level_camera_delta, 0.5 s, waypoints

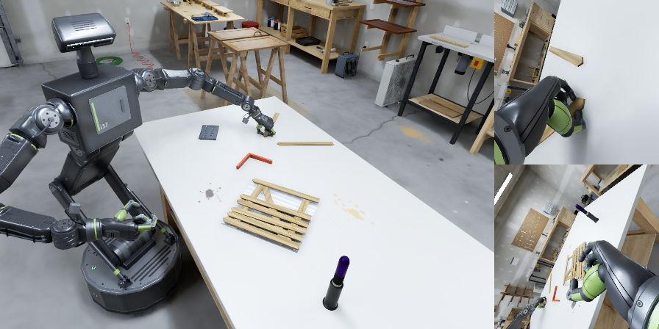R -270 694 711, 52 0 86, 84 21 -51, 25, tips 16 19 106, 16 75 107, 6 44 74, -10 40 66, -22 40 59. L 142 944 1574, 7 96 25, -95 -1 31, 12, tips 17 -28 106, 17 -66 107, 6 -45 63, -10 -43 56, -22 -42 51. Base. Camera 942, 2 59 81, 100 -4 0

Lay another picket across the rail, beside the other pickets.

R500500500500500500499t500500500i499500500m500500500r500500500l500500500 L446500470499470500488t501493497i501507497m500500500r500500500l500500500 B500500500
